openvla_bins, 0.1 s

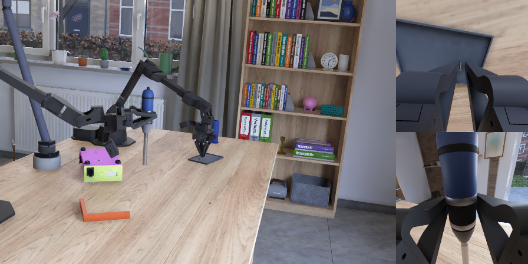R -131 -46 1277, 98 -5 19, 20 23 -95, 34. L 18 96 1924, -7 97 22, -44 16 -88, 9. Camera 1298, 7 -97 -22

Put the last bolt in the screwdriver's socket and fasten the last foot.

128 128 128 128 128 128 114 128 128 128 128 128 128 34
